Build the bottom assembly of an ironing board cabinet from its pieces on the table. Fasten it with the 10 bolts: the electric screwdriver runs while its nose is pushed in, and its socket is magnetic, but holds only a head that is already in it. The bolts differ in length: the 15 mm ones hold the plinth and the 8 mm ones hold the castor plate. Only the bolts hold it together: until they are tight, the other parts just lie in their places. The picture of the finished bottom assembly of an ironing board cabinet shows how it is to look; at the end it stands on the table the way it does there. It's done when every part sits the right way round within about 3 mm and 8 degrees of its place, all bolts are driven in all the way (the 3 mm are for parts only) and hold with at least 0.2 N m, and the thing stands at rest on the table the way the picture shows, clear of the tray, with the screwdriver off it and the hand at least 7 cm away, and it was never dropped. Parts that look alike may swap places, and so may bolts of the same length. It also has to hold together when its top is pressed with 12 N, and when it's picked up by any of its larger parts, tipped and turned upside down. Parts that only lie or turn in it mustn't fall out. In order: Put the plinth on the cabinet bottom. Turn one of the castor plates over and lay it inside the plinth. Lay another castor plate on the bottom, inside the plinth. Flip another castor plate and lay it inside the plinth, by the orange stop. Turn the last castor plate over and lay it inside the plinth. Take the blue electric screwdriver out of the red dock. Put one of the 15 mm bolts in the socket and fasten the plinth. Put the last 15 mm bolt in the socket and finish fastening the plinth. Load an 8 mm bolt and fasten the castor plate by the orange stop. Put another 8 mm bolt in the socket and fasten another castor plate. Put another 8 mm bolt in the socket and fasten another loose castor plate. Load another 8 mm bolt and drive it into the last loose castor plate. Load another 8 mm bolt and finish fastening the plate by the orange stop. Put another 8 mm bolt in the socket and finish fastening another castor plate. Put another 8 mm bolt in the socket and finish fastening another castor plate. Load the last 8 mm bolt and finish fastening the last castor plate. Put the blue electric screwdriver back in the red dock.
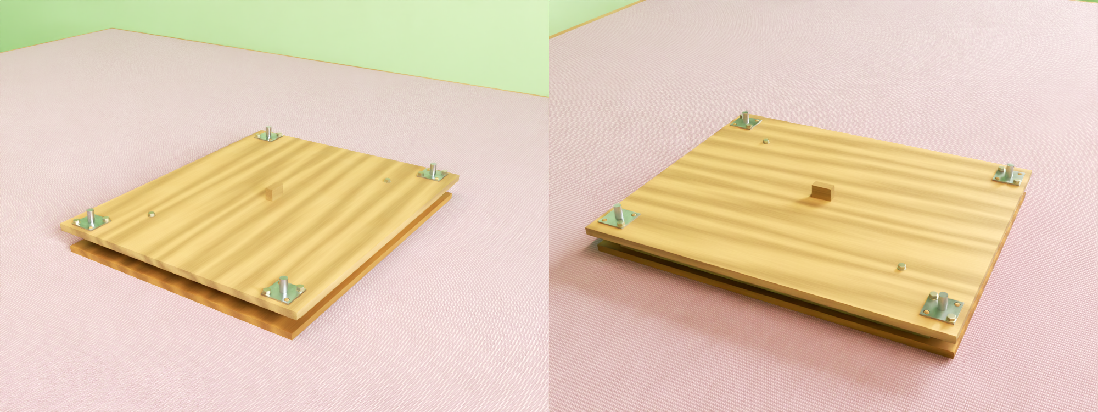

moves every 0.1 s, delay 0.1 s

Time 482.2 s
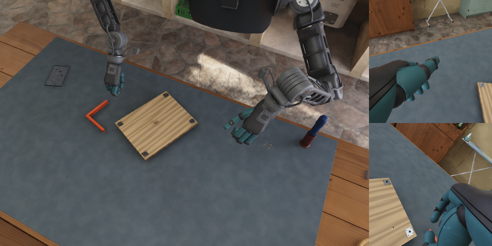C557 R426743449501600500473500404007t517531606i518563607m506543574r490540566e407630531 L542693377473584547545468584000t564404580i523420605m505416611r487422606e625700417

hold
hold
hold
hold
hold
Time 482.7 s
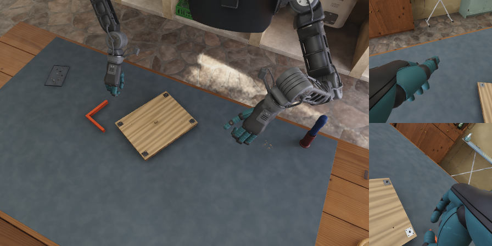C557 R426743449501600500473500404007t517531606i518563607m506543574r490540566e407630531 L542693377473584546545468584000t564404580i523420605m505416611r487422606e625700417

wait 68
L503502500501500502500
L512507499503501505500
L524513499506502510500
L536520498509502515500
L544525498511501518500
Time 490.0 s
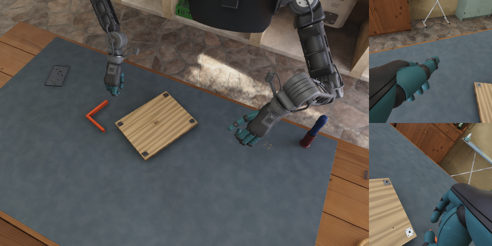C557 R426743449501600500473500404007t517531606i518563607m506543574r490540566e407630531 L547696376468580550548468582000t564404580i523420605m505416611r487422606e629703421

L548526499510499519500
L550526500508498519500
L550526502507497518500
L550527504506496516500e512517540
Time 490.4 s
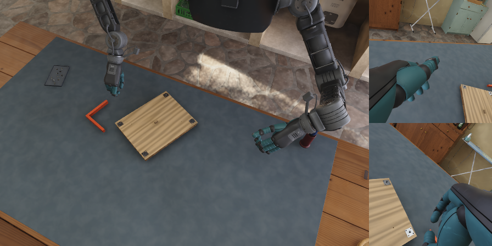C557 R426743449501600500473500404007t517531606i518563607m506543574r490540566e407630531 L565705376448561560556471578000t564404580i523420605m505416611r487422606e641711438

L549526506504495515500
L549526508503493515500
L549525509502492514500
L550524510501491513500
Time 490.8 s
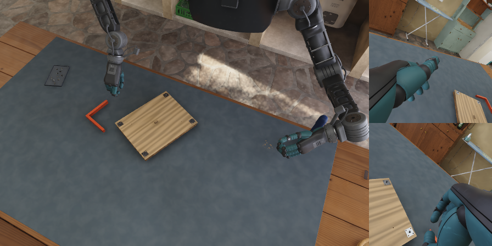C557 R426743449501600500473500404007t517531606i518563607m506543574r490540566e407630531 L585715378431543559556479580000t564404580i523420605m505416611r487422606e645718454

L549522511500490513500
L549521513500489512500
L549521515500488511500
L549521515500486511500
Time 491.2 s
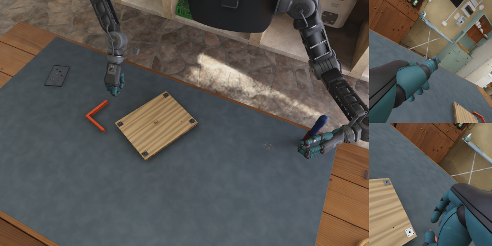C557 R426743449501600500473500404007t517531606i518563607m506543574r490540566e407630531 L606724382417529547546489588000t564404580i523420605m505416611r487422606e645722469

L549521516500485510500
L548521517499484510500
L547521518499484509500
L546522519499483509500
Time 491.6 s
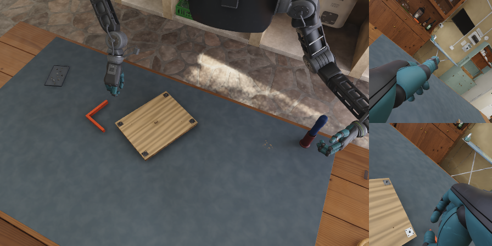C557 R426743449501600500473500404007t517531606i518563607m506543574r490540566e407630531 L626732388405515528527495596000t564404580i523420605m505416611r487422606e643724480

L547521520498482509500
L541519520498482508500
L525515518499485506500
L504510515499490503500
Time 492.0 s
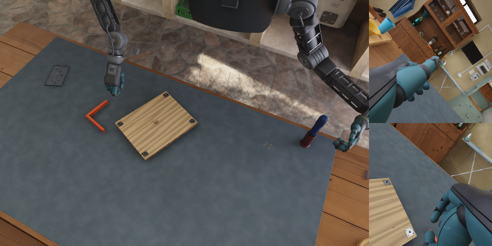C557 R426743449501600500473500404007t517531606i518563607m506543574r490540566e407630531 L645740395400503502502499600000t564404580i523420605m505416611r487422606e639726488

L482504511500495501500
L469501509
L465500509500500501500
L470500512
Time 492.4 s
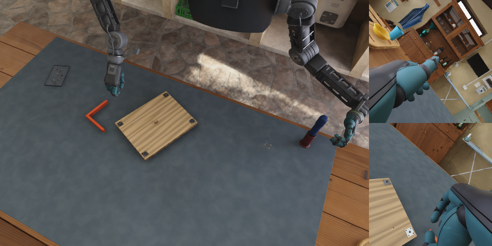C557 R426743449501600500473500404007t517531606i518563607m506543574r490540566e407630531 L638743401400501492492500600000t564404580i523420605m505416611r487422606e629728498

L480500516
L488500519
L492499518e499493521
L493499516e505490522
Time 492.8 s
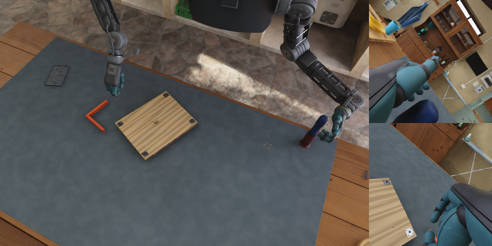C557 R426743449501600500473500404007t517531606i518563607m506543574r490540566e407630531 L631743406400500492492500600000t564404580i523420605m505416611r487422606e624728504

L495500515e505491519
L496500513e503493516
L496499511
L497500509e503494511
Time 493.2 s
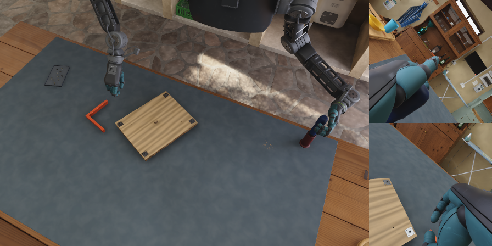C557 R426743449501600500473500404007t517531606i518563607m506543574r490540566e407630531 L629742413400500492492500600000t564404580i523420605m505416611r487422606e625725512

L499500505
hold
hold
hold
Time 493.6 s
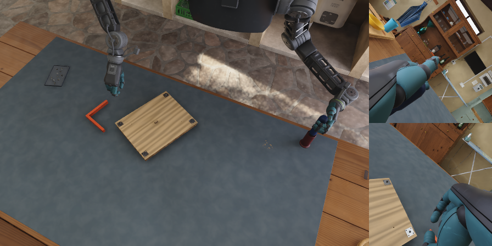C557 R426743449501600500473500404007t517531606i518563607m506543574r490540566e407630531 L628742415400500492492500600000t564404580i523420605m505416611r487422606e626723515

hold
Li500513493m500514493r501513492
L499500500r501514492
L498501500i499518485m500521483r501519484e505496503
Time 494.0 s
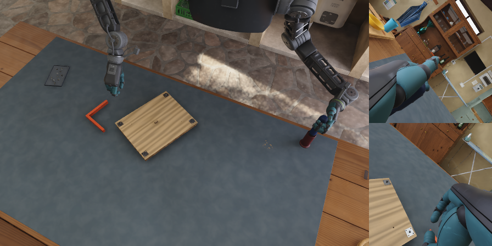C557 R426743449501600500473500404007t517531606i518563607m506543574r490540566e407630531 L628742415400500492492500600000t564404580i523428600m505424607r487430601e626723515

L498501500i499512489m500514487r500513488
L499500500i500502498m500502498r500502498e509494505
L499500499t498499499i500502498m500502498r500502498
L500500500500500499500t496498499m500502497r500502497e509495504
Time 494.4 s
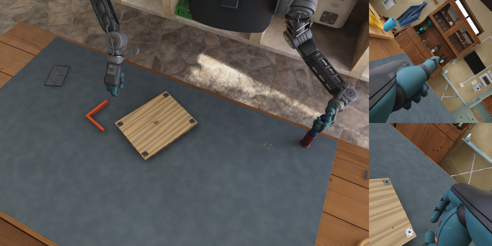C557 R426743449501600500473500404007t517531606i518563607m506543574r490540566e407630531 L627743415400500493493500600000t564404580i522439591m505438596r488442592e628722516

L498500499t495498499m500503497r500503497e508495504
L498500499t495498499i500502497m500503496r500502497e509494503
L498500498t495498499i500502497r500502497
L497500498t496498499e507495502
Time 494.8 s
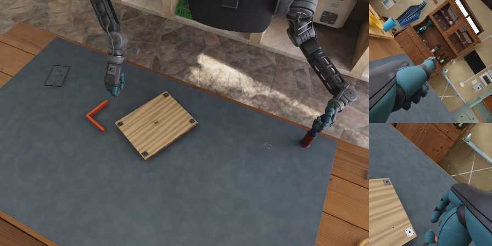C557 R426743449501600500473500404007t517531606i518563607m506543574r490540566e407630531 L626742414400500493493500600000t558402579i522442587m505442591r488445588e632720517

L496500497i500502498m500502497e509495502
L497500497i500502498r500502498
L497500496m500502497e505498500
L496500497t499500500i500502498m500502497r501501498
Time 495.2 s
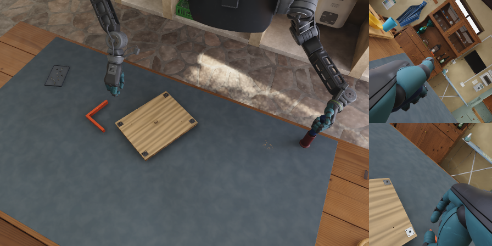C557 R426743449501600500473500404007t517531606i518563607m506543574r490540566e407630531 L625743413400500492492500600000t555400578i522444585m505444587r487447587e634718518

L496500497i500502498r501501498
L496500497i500502497m500501497r500501498
L496501496m500501497r500501498
L497500497m500501497r500501498
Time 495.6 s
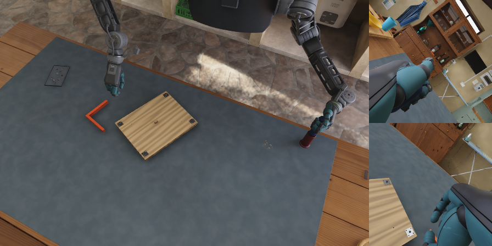C557 R426743449501600500473500404007t517531606i518563607m506543574r490540566e407630531 L624743412400501492492500600000t554400578i522446584m505446585r488448585e635718518

L498500497i500502497m500501497r500501498
L497500497m500501497r500501498
Lm500501497r500501498
Lm500501497r500501498
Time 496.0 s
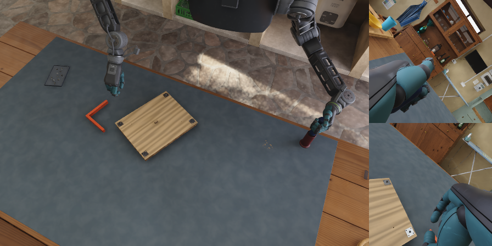C557 R426743449501600500473500404007t517531606i518563607m506543574r490540566e407630531 L623743411400501492492500600000t554400578i522448583m505447584r488450583e635718517

Li500501497m500501497r500501498
Lm500501497r500501498
Li500501497m500501497r500501498
L499500499i500501497m500501497r500501498
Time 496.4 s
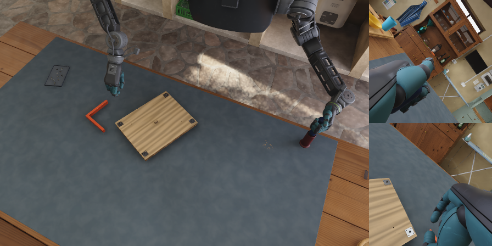C557 R426743449501600500473500404007t517531606i518563607m506543574r490540566e407630531 L623743411400501492492500600000t554400578i522448583m505449583r488451582e635718517

Lm500501497
Li500501497r500501498
L499496499m500501497
L499490499i500501497r500501497
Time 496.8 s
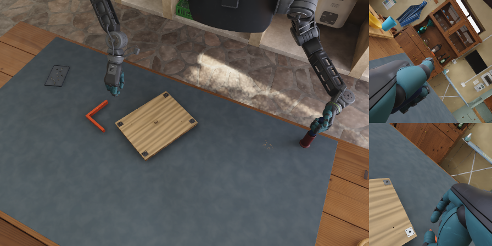C557 R426743449501600500473500404007t517531606i518563607m506543574r490540566e407630531 L623743411400501492492500600000t554400578i522449582m505450583r488452582e635719517

L499484499i500501497m500501496
L500480499i500501497r500501497
L500474500i500501497
L499468500i500501497m500501496
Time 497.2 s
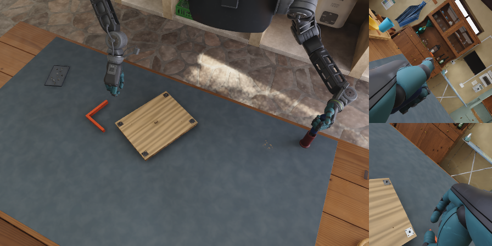C557 R426743449501600500473500404007t517531606i518563607m506543574r490540566e407630531 L622736410400500492492500600000t554400578i522451582m505451582r488453581e635718518

L499464500i500501497r500501497
L501461499
L502461499i500501497m500501496e511489507
L501463499r500501497
